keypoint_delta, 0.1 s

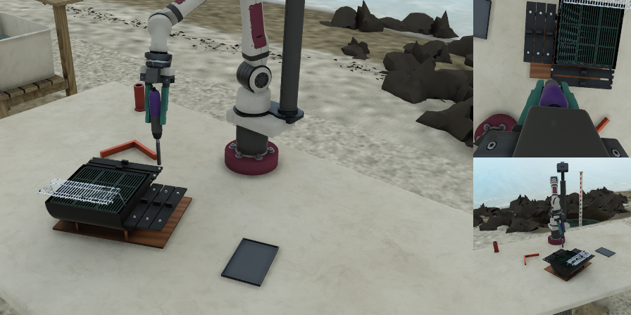R -204 595 1272, -7 96 -26, -97 0 25, 29. Camera 839, 1 49 87, 100 -1 0

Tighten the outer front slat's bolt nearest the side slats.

R500503502471500508527500493
